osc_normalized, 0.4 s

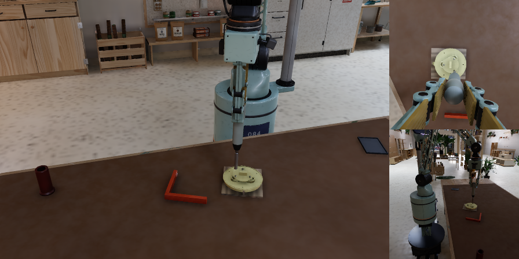R 520 -268 273, 1 0 -100, 86 -51 1, 36. Base. Camera 1366 -654 736, -83 25 -49, 29 96 0

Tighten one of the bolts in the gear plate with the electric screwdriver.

[0.005, 0.002, -0.022, 0.002, 0.007, 0.000, 0.73, 0.000, 0.000, 0.000]
